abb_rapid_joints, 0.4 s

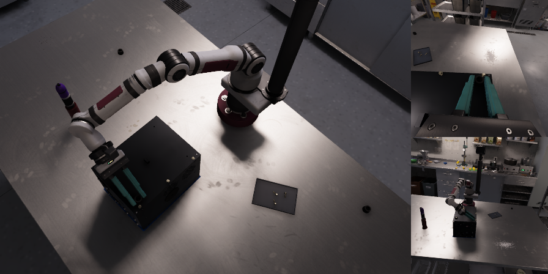R joints 11 60 52 21 104 33, 535 96 195, -1 81 -59, 100 1 0, 23. Camera 618 413 1078, -35 -33 -88, -73 68 4
MoveAbsJ [10.8,60.0,51.9,20.8,103.6,33.1], vmax, fine, tool0;
g_MoveTo 23.0;

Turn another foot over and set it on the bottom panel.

MoveAbsJ [10.9,60.0,52.1,20.8,103.5,32.9], vmax, fine, tool0;
g_MoveTo 38.0;
